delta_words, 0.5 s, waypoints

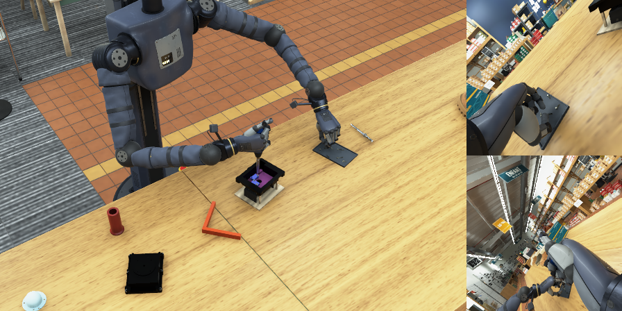R 107 1148 1431, 54 -11 83, 83 -12 -55, 0, tips 69 93 80, 21 37 75, 5 29 65, -11 28 64, -28 40 74. L 355 1397 1598, 12 98 -16, -34 19 92, 2, tips 17 -35 107, 18 -59 108, 7 -44 74, -10 -40 66, -22 -39 60. Base. Camera 1415, 0 67 74, 100 1 0

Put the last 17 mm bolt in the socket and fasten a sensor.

R right 0 tipaway 0t495502500i500501496m500502494r500502495l500500498 L left 2 up 2 tipnear 12 ccw 32 tipright 5 close 1t500500500i500500500m500500500r500500500l500500500 B500500500
